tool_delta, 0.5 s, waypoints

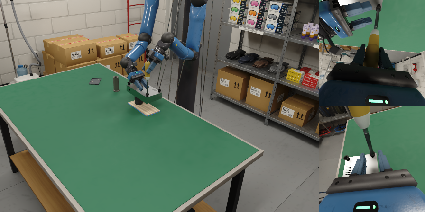R -70 779 1656, 57 48 -67, -77 0 -64, 36. L -55 647 1628, -54 79 -30, 51 2 -86, 39. Base. Camera 965, 2 48 88, 100 -3 0

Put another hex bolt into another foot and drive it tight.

R500500500 L502501504500500500461 B500500500
